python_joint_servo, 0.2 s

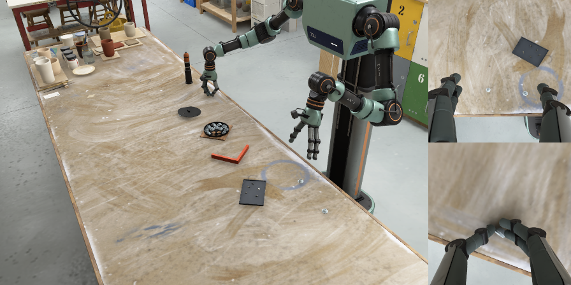R joints 4 47 63 51 -73 41, 405 -595 23, 6 1 -100, 48 -87 2, 10, tips 0 -16 145, 12 7 146, -12 15 146. L joints 12 30 119 25 -108 92, 503 358 257, 36 10 -93, -14 -98 -16, 126, tips 0 75 145, 12 -74 147, -12 -74 147. Torso joints 781. Base. Camera 1275 1287 1108, -35 -75 -57, -89 46 -6
right.servo_j([0.064, 0.826, 1.108, 0.888, -1.271, 0.713])
right.gripper.move(0.010)
right.move_thumb(0.000, -0.016, 0.145)
right.move_index(0.012, 0.007, 0.146)
right.move_middle(-0.012, 0.015, 0.146)
left.servo_j([0.209, 0.530, 2.086, 0.444, -1.877, 1.610])
left.gripper.move(0.126)
left.move_thumb(0.000, 0.075, 0.145)
left.move_index(0.012, -0.074, 0.147)
left.move_middle(-0.012, -0.074, 0.147)
torso.move(0.781)
base.move(0.000, 0.000, 0.000)

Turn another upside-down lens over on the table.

right.servo_j([-0.076, 0.902, 1.184, 1.070, -1.100, 0.693])
right.gripper.move(0.008)
right.move_thumb(0.000, -0.015, 0.145)
right.move_index(0.012, 0.008, 0.146)
right.move_middle(-0.012, 0.014, 0.146)
